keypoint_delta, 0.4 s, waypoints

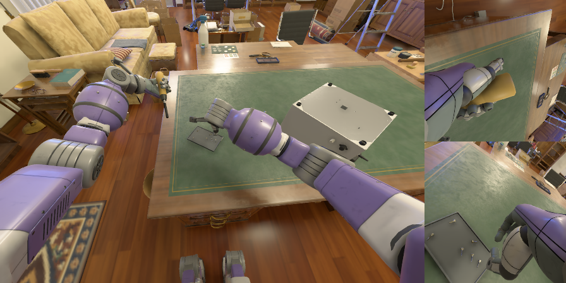R 18 481 412, -1 100 -1, 14 1 99, 4, tips 17 33 107, 18 61 108, 7 43 74, -10 40 66. L -170 339 574, 84 -6 54, 12 -95 -30, 0, tips 65 -96 79, 21 -32 81, 5 -27 65, -12 -29 60. Base. Head -5 54. Camera 543, 0 81 59, 100 0 0

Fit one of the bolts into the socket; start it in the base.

R476514485487500500516500498t500499501i500499500m500500500r500500499 L500499500500501500500501500t499500501i501500492m500498497r500499497 B500500500
